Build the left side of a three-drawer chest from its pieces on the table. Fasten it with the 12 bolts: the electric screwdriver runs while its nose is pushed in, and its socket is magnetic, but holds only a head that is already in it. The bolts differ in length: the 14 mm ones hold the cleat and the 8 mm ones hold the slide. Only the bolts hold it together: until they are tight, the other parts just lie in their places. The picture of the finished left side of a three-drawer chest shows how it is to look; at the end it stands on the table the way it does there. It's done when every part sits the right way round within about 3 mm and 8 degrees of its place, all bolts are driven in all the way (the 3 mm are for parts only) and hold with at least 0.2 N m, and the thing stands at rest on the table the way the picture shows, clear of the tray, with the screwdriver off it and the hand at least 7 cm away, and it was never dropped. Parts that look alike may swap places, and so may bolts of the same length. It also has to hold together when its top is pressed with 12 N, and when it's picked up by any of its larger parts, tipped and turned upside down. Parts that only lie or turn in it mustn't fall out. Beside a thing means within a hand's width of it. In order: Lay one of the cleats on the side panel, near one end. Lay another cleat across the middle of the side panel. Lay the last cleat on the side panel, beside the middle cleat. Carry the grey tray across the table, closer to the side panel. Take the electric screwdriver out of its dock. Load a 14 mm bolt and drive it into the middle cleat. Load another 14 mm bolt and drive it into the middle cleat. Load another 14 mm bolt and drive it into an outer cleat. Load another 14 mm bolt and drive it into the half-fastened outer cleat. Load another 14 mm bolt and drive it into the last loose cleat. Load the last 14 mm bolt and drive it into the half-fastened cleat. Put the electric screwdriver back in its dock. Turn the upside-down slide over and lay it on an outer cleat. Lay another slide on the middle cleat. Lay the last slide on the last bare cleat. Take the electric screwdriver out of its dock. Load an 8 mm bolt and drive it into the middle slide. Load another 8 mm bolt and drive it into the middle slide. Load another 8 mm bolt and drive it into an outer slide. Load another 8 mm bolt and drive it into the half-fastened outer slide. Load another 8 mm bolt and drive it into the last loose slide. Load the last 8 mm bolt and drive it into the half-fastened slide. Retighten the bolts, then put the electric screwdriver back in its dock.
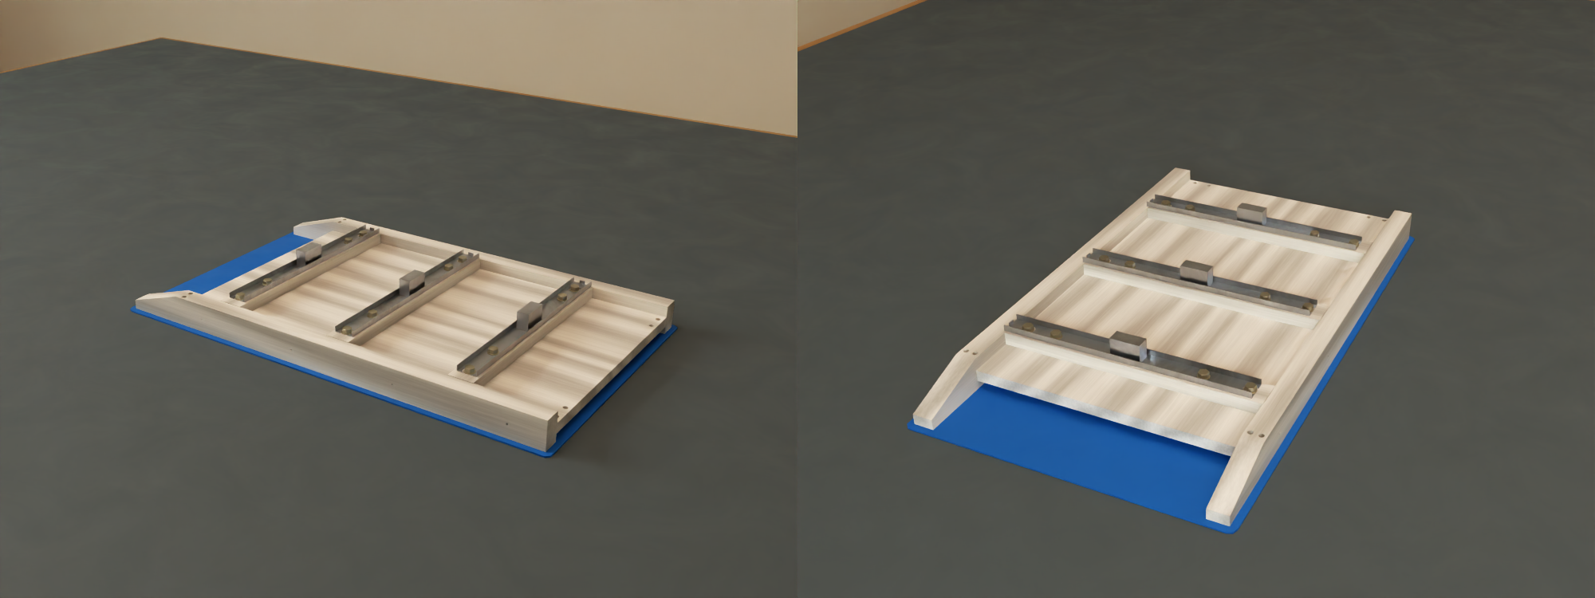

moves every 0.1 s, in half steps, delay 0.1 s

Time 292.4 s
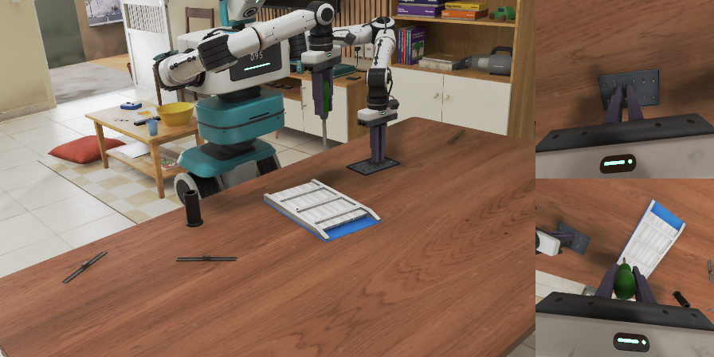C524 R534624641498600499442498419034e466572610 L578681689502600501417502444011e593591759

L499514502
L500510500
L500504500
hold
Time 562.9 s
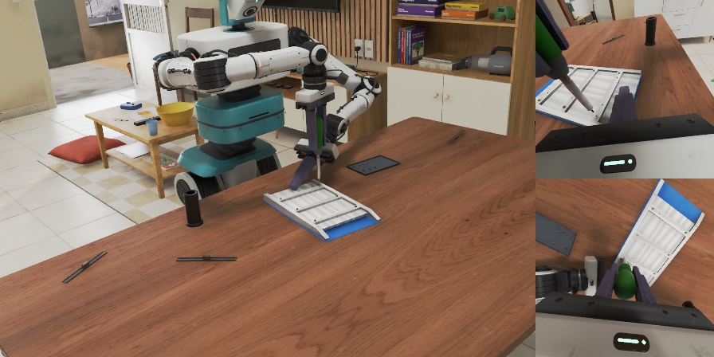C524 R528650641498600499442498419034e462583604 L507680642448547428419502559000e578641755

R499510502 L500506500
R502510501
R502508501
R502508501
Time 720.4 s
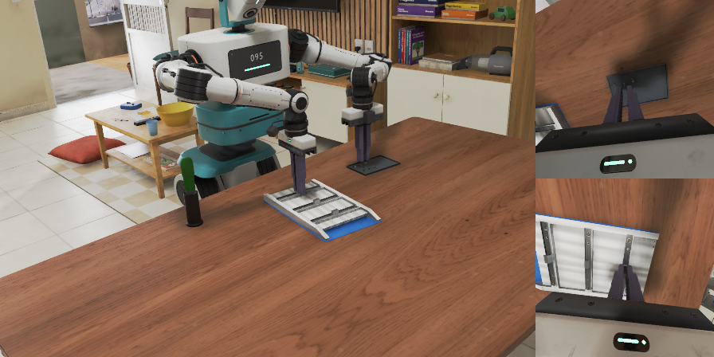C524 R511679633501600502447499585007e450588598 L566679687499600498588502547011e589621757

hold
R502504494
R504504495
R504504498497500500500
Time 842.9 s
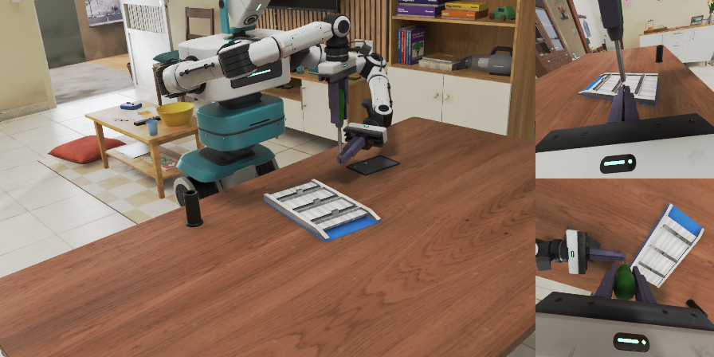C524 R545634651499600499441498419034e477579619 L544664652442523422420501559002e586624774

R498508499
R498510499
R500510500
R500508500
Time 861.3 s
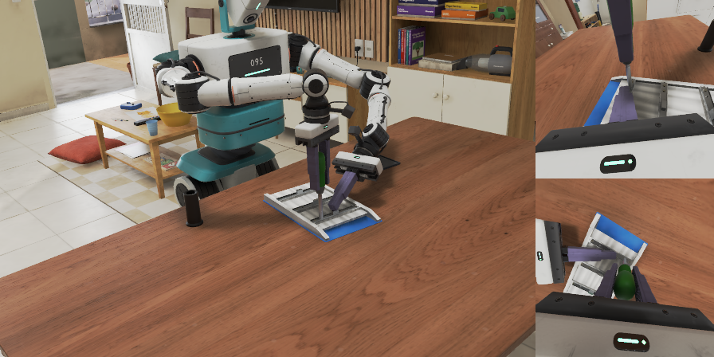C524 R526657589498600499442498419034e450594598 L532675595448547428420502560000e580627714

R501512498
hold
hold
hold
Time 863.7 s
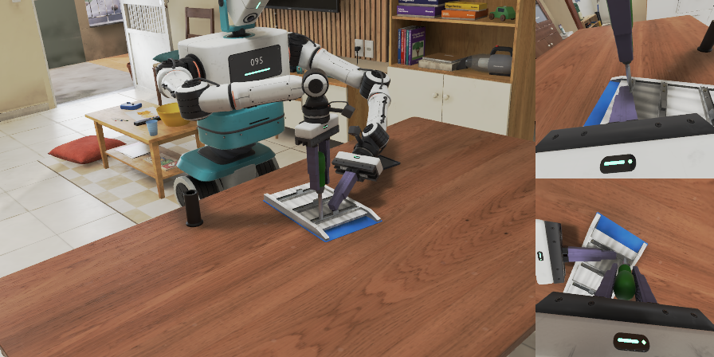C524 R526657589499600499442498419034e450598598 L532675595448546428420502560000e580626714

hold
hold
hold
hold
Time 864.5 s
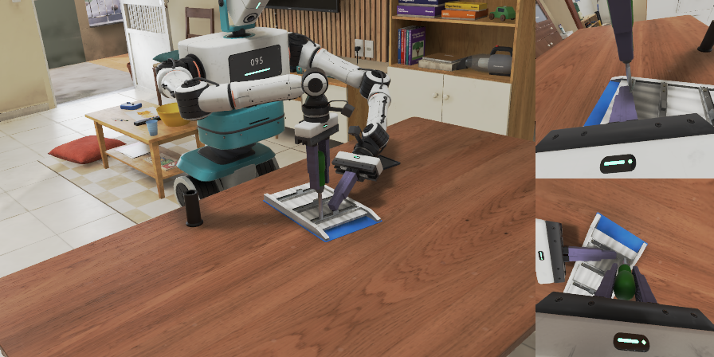C524 R526657589499600499441498419034e450598598 L532675595448547429420501560000e580626714

hold
hold
hold
R501504498
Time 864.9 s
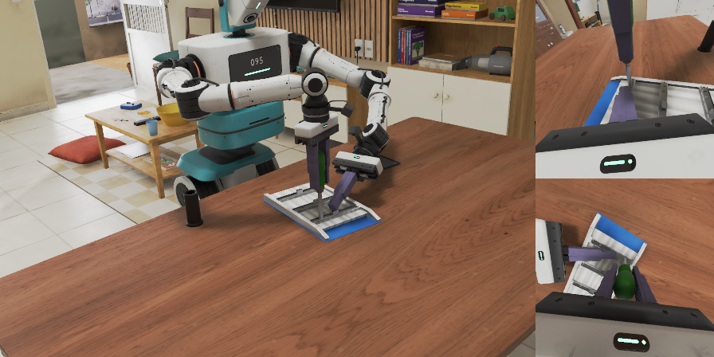C524 R526657589499600499441498419034e450598598 L532675595448547429420501560000e580626714

R501500498
R501494498
R500488500
R502482501
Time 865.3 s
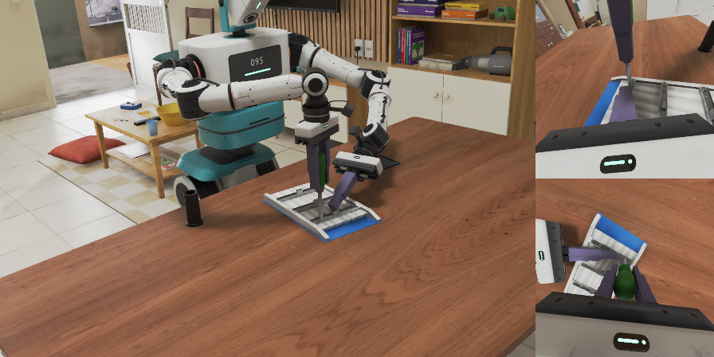C524 R526656589499600499441498419034e450598598 L532675595448547429420501560000e580626714

R502482501
R500488500 L502506501
L502496501
L500488503
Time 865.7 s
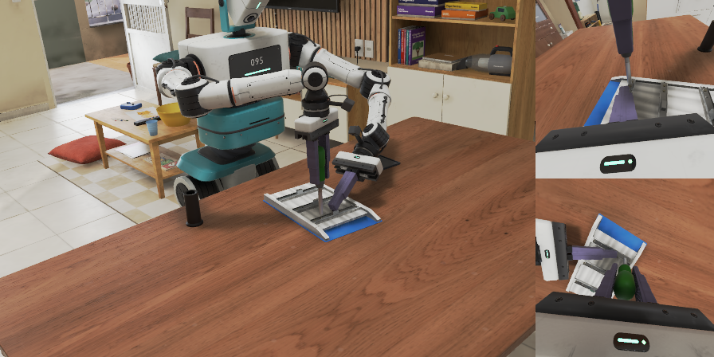C524 R526653590499600499441498419034e450596598 L532675595448547429420501560000e580626714

hold
L500496500
hold
hold
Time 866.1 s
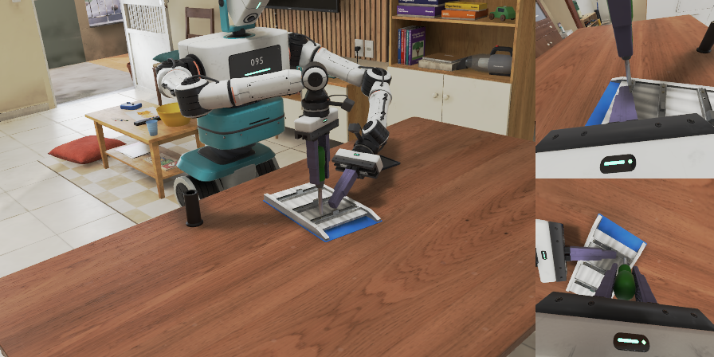C524 R526653589499600499441498419034e450596598 L532674595448548429420501560000e581624714

hold
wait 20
R500494500 L500496500
R500486500 L500486500
R501472506 L502480507498504493500
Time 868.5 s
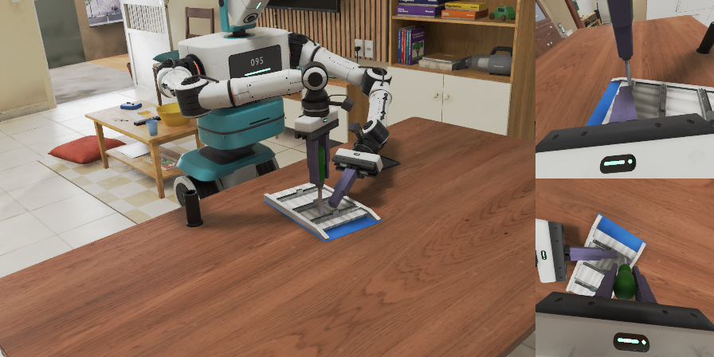C524 R526653589499600499441498419034e450596598 L532673595448548429420501560000e581624714

R503456518 L506482518492514481500
R506448536 L508486528487522469500
R510452563 L511496537483530460500
R513458581 L511502543480536455500
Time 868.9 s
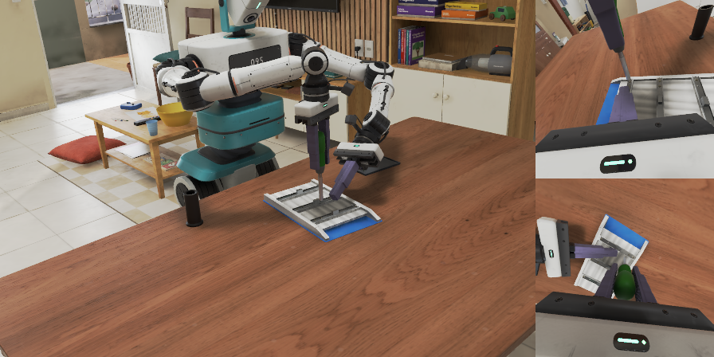C524 R527644595499600499441498419034e451592599 L534669600448552432429519568000e583620716

R514462590e523472513 L513504544481538453500
R514462590e522458518 L512504541482538456500
R513462588 L512506541482540456500
R511460587e526460522 L512504541482542456500
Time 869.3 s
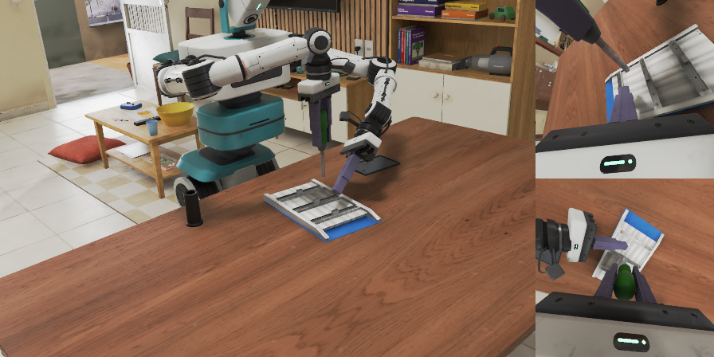C524 R530635615499600498441498419034e456586602 L537670609449560438463550578000e586617721

R512460585e525452526 L512504541482544459500
R512464580 L514504543482544462500
R512470570 L514504543482544462500
R510476557 L512502541482546462514e509482515
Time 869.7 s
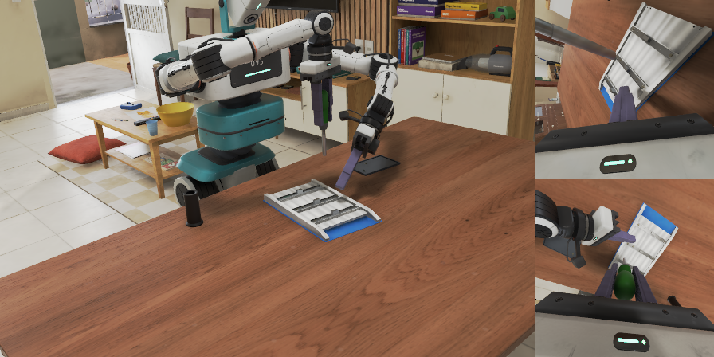C524 R532628631499600498441498419034e462577607 L539671617450566445502565576000e588615726

R505482538 L512502541484548463507
R502488523500500500500 L512504541485548464500
L514504540484550466500
L515504541486552467500
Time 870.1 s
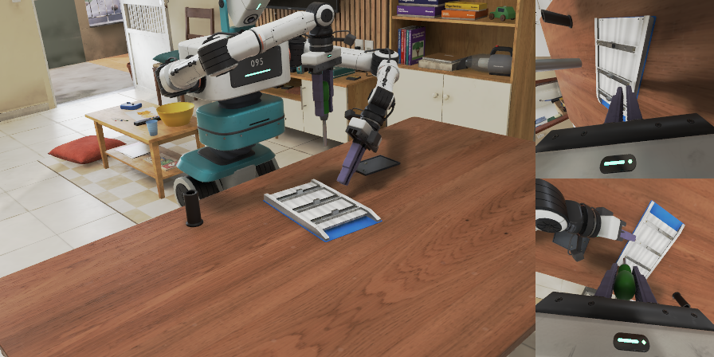C524 R534624640499600498441498419034e466574611 L543672628452575455551566555014e590612730

L514504543486552470500
L512502541485552472500
L514504543485554472500e504486514
L514504543486554473504
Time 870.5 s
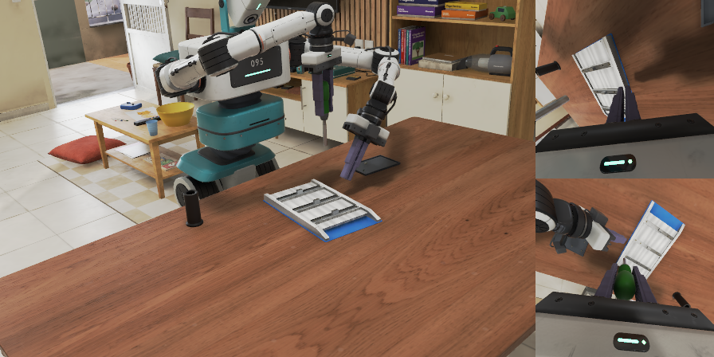C524 R534624640499600498441498419034e466574611 L546673637453581464581556520004e591611733

L513504544488554474500
L513504544489556475500
L516502544488558477500
L517502542488558480500
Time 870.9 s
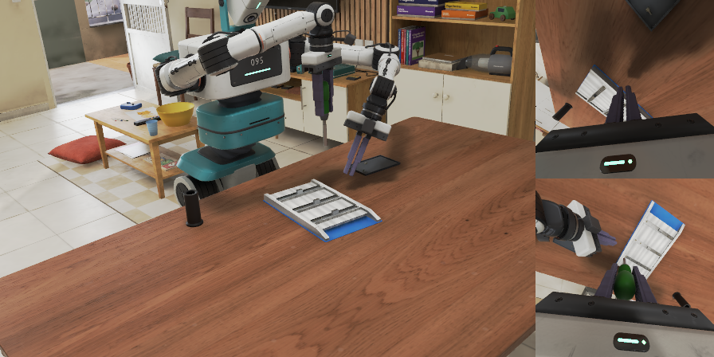C524 R534624640499600498441498419034e466574611 L549673647457587475590538478006e592609736

L515502541490558481500
L514502543490558481500e504488508
L514500543490560484500
L514502546491560485503
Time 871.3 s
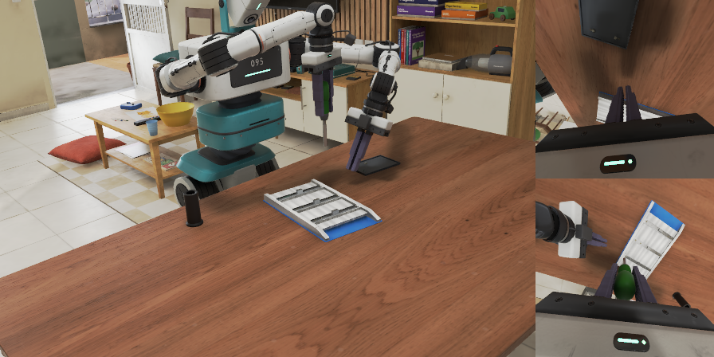C524 R534625640499600498441498419034e466574611 L553674656461591486575522438006e593608739

L514502543491560485500
L514504543492560488500
L514502543493562489500
L516502544495562491500e501490508
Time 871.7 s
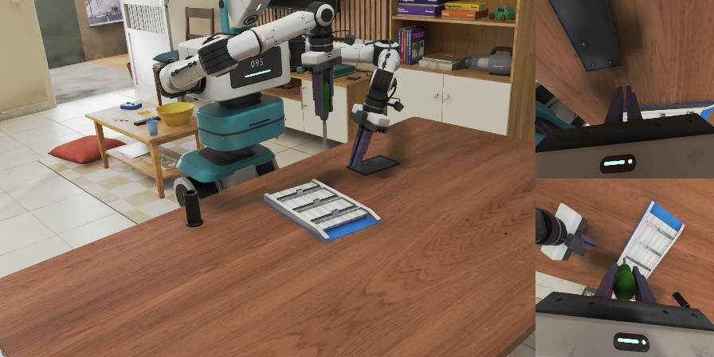C524 R534624640499600498441498419034e466574611 L556674665466594496541511409008e593607742

L517500542496562492500
L514500543497562495500
L514502543495562496500
L514502543497562497500
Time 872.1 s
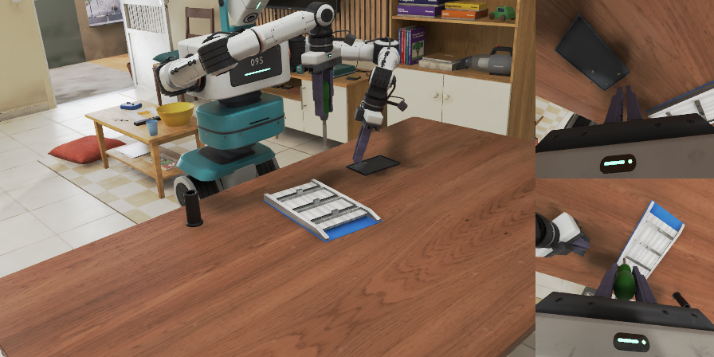C524 R534624640499600498441498419034e466574611 L559674675472596508495506400008e593606744

L516500544498562499500
L517500542500562500500e501492508
L515500541499562502500
L514502540500562503503
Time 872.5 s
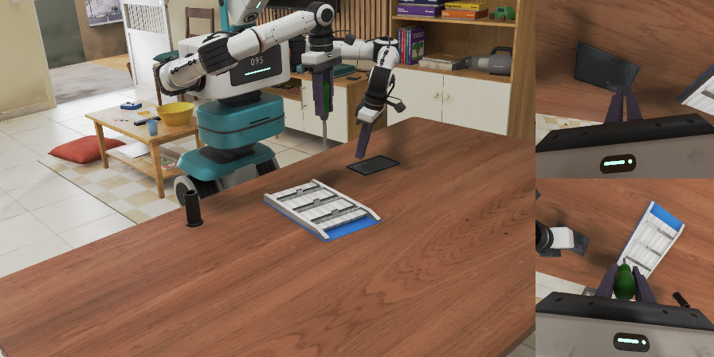C524 R534624640499600498441498419034e466574611 L563674684479596518449505414008e593605746

L514502543502562504500
L515502541502556507500
L513510534502546507500
L508518525502534504500
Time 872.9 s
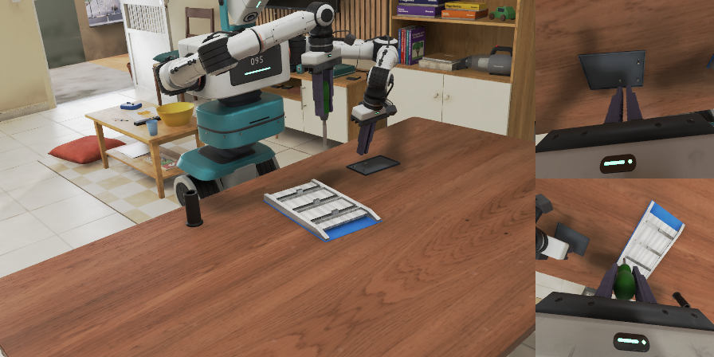C524 R534624640499600498441498419034e466573611 L566675693485595526417503444011e594605749

L501522511502516501500
L499520504
L500510500500500500500
hold
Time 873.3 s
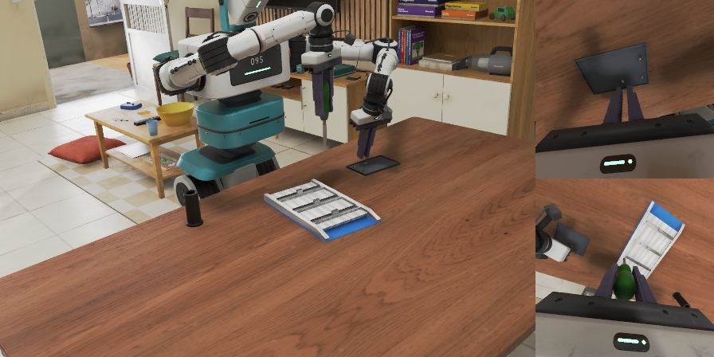C524 R534624640499600498441498419034e466573611 L566679695487595529411502454011e593607750

hold
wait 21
L499502502
L497510503500502500500
L499516504
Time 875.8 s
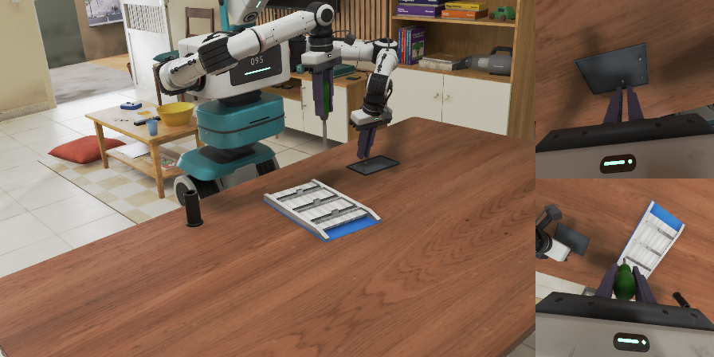C524 R534624640499600498441498419034e466573611 L566680695487595529411502454011e593607750

L499516504
L500514503
L500510500
L500508497
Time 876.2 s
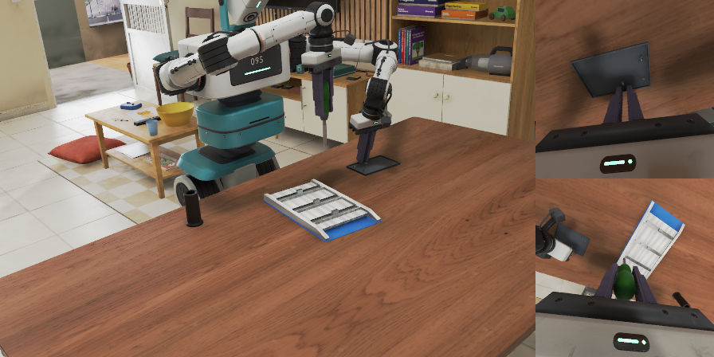C524 R534624640499600498441498419034e466573611 L566683696487595529411502454011e593608750

hold
hold
L499500502500500500496
hold
hold
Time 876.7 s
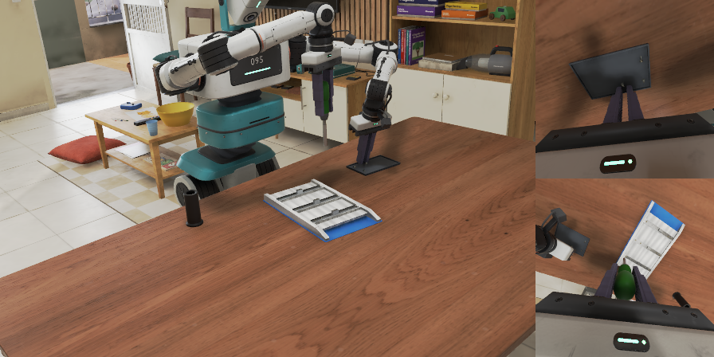C524 R534624640499600498441498419034e466573611 L566684696487595529411502454011e593609750

hold
hold
L501500498
L504500495
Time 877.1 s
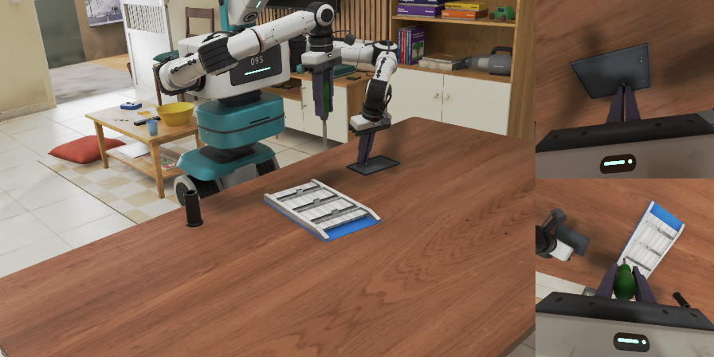C524 R534624640499600498441498419034e466573611 L566684696487595529411502454004e593609750

L505500494
L505500491
L502500494497500497500
L500500497493500496500
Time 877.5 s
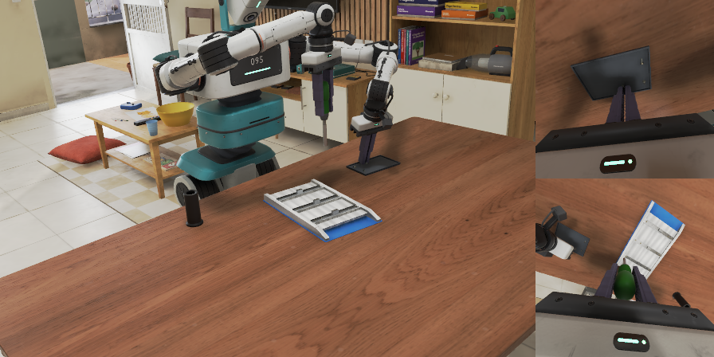C524 R534624640499600498441498419034e466573611 L567684694487595529411502454004e593609749

L498500499489500494500
L500502500485500493500
L500504500482500490500
L500504500479500488500
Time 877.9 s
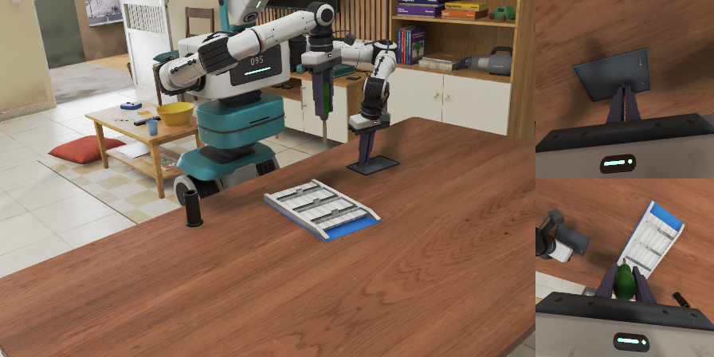C524 R534624640499600498441498419034e466573611 L567684694491597521411502454004e593609753

L500502500479500491500
L500502500481500492500
L500504500487500494500
L500504500491500495500
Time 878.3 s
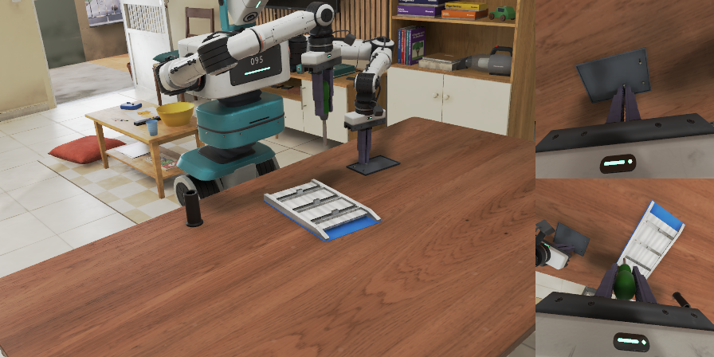C524 R534624640499600498441498419034e466573611 L567684694499600506411502454004e592608762

L501504498
hold
L501504498500500500500
L500504500
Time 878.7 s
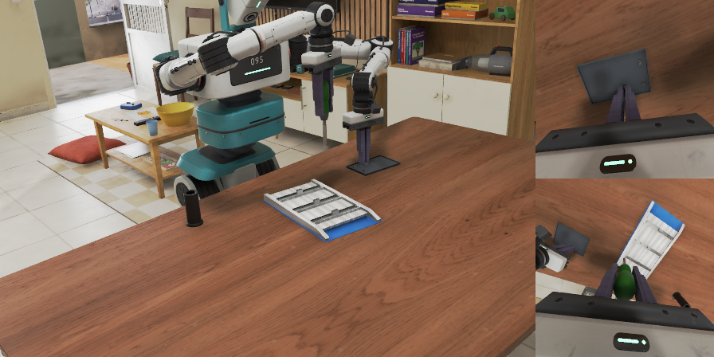C524 R534624640499600498441498419034e466573611 L567685694502600501411502454004e592608764

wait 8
L502502501500500500497
hold
hold
L500502500500500500508
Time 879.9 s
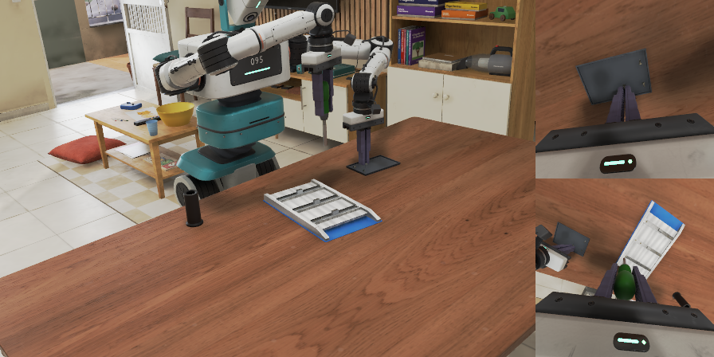C524 R534624640499600498441498419034e466573611 L567685694501600501411502454004e592608764

L500502500500500500497
hold
hold
L500502500500500500508
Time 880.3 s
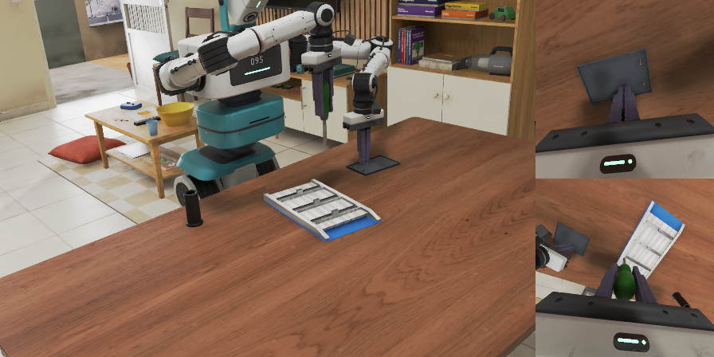C524 R534624640499600498441498419034e466573611 L567685694501600501411502454003e592608764

hold
hold
hold
hold
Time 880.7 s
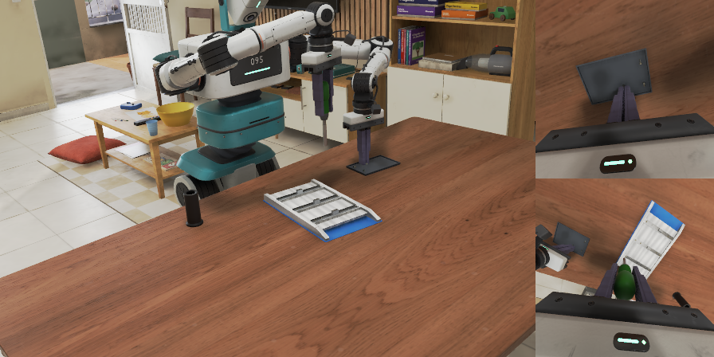C524 R534624640499600498441498419034e466573611 L567685694501600501411502454002e592608764

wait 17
L498502499500500500490
R503498503 L500496500
R508498509 L500484500
R519498518 L500464500500498500500
R531498528 L498442499499494502500
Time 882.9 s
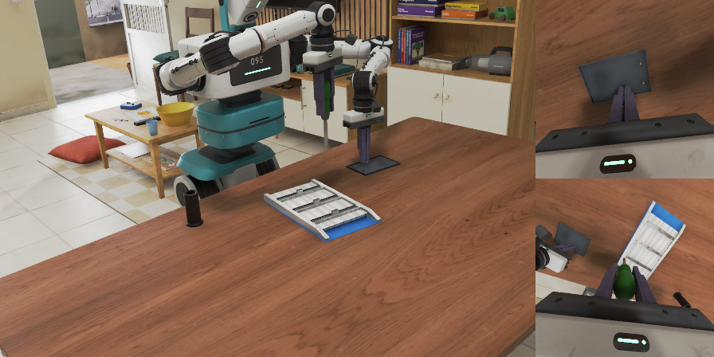C524 R535624642499600498441498419034e467573611 L567682694501600501411502454002e592607765

R537506533 L498444493496478505500
R539518535 L496464489492456509500
R532530527 L493482486491442511500
R523538516 L491492485491438514500e496492520
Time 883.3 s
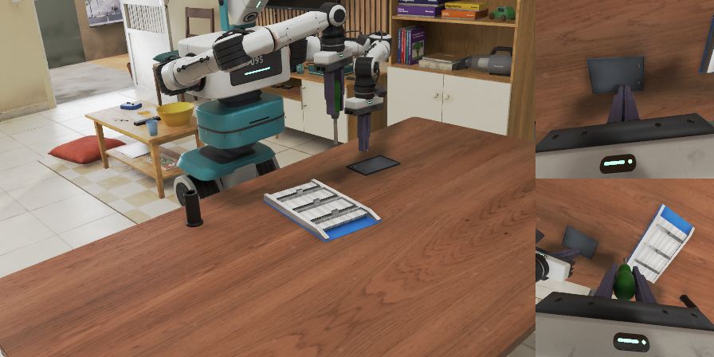C524 R543627649499600498441498419034e474574617 L567672692497600497425496434002e592604767

R512534507 L491496485492440516500
R503522503 L491496485492442516500
R499512502 L493496486493440518500
L491496485495440519500
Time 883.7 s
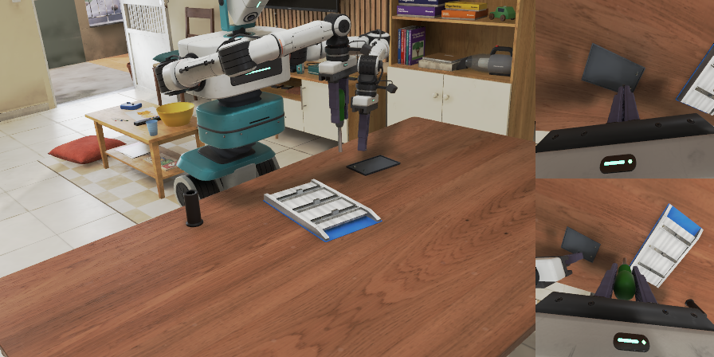C524 R546634650499600498441498419034e477577619 L565671689489599487463484408002e591604771

L491496485496442520500
L493496486498442522500
L492496488498442524500
L491494485498444524500
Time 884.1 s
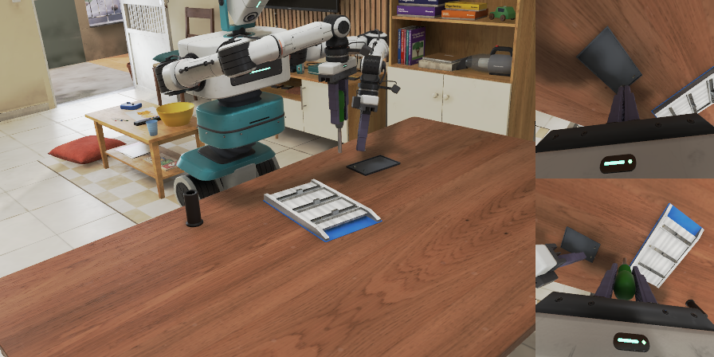C524 R545634650499600498441498419034e477578618 L564671686482596479505480402002e589604775

L493494484500444526500
L491494485503444528500
L493494486503446531500
L493494486503446531500
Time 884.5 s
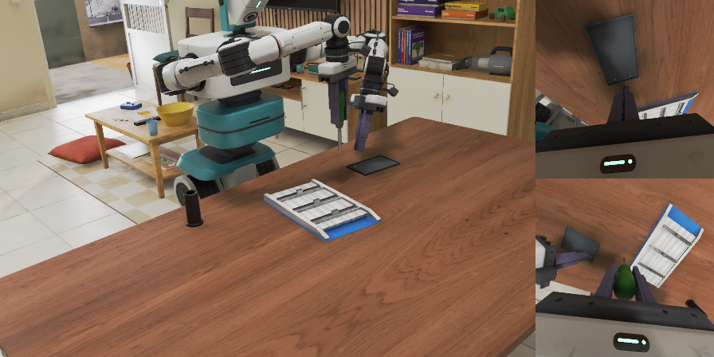C524 R545634650499600498441498419034e477578618 L562669683473591469554488417002e588604779

L493494486503446531500
L493494486504448532500
L495494488506448534500
L494494485508450535500
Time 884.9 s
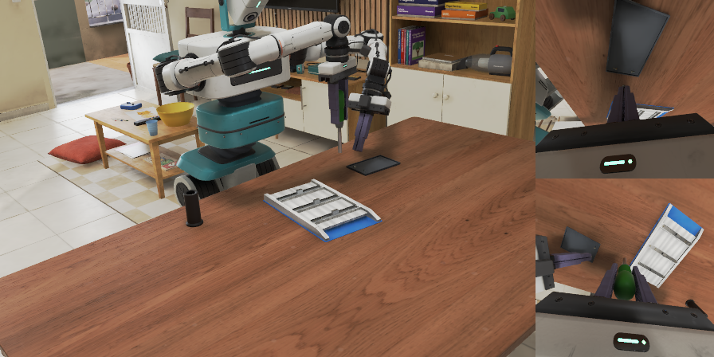C524 R545634650499600498441498419034e477578618 L560668680466585459583507445002e586604782

L493496486509452536500e498494506
L493494486509452539500
L493492486509452539500
L492494488511454540500
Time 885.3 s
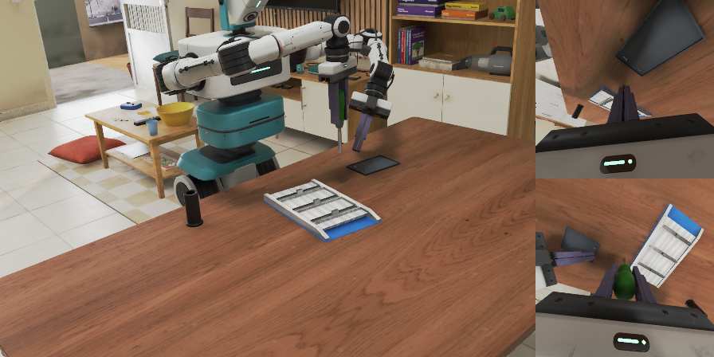C524 R545634650499600498441498419034e477577618 L559667677460577451592535481002e586604784

L492494488512454541500
L493494486512456541500
L493494486514458543500
L493494486513460544500
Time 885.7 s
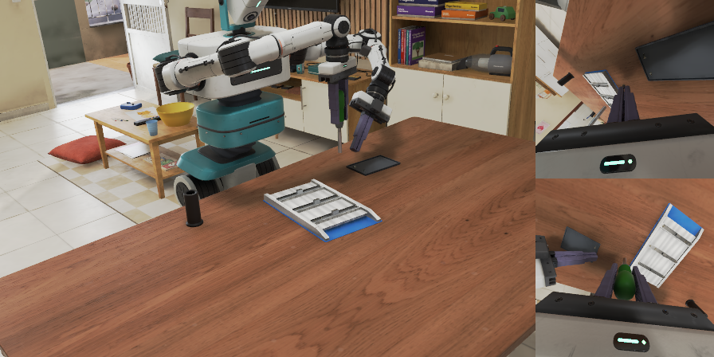C524 R545634650499600498441498419034e477577618 L557666674455569443576563516002e585604785

L493494486514460546500
L495492488516460547500
L493492486516464547500
L494492485516466547500
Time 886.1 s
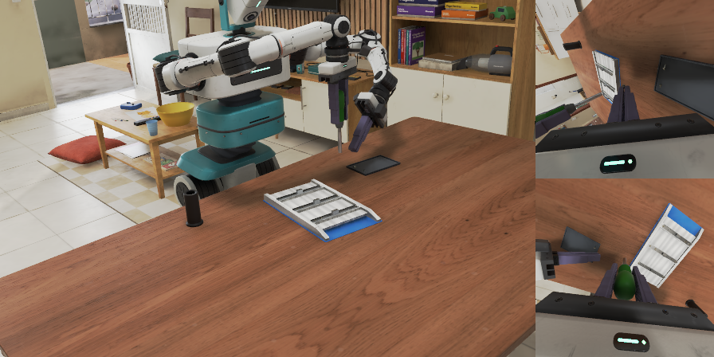C524 R545634650499600498441498419034e477577618 L556664672452560437546579540002e584605786

L494492485517466548500
L495492488519466549500
L493494489519468549500
L495492488518472551500
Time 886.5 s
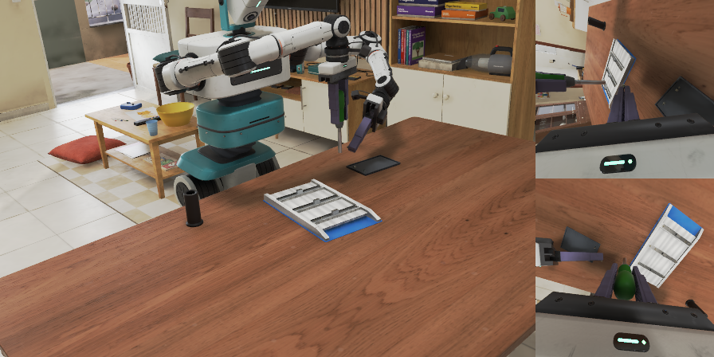C524 R545634650499600498441498419034e477577618 L554663668448550430496580560002e585606786

L492492488519474552500
L492492488519474552500
L495492488521474553500e504502493
L496492489521476553500
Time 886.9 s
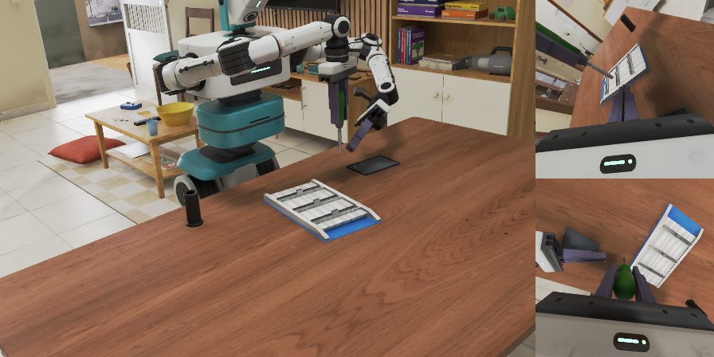C524 R545634650499600498441498419034e477577618 L553661666445539426454560565002e585608785

L495492488522480552500
L495492488522482555500e499522494
L490498481520484551500
L482508472519486547500e500540482
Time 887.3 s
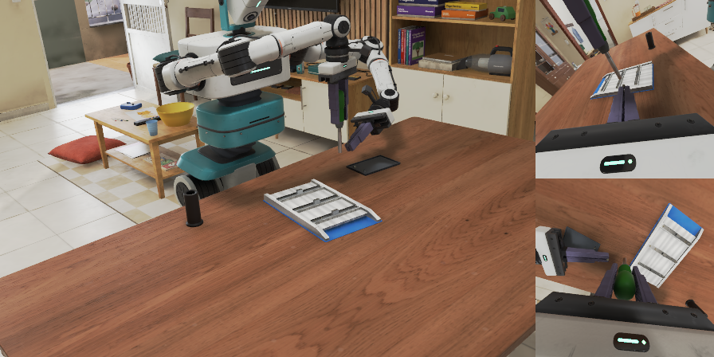C524 R545634650499600498441498419034e477577618 L552659663443529423426523563002e585610783

L471516463513490534500e499550476
L469524459509494518500e497552472
L472520464502496507500
L479516475
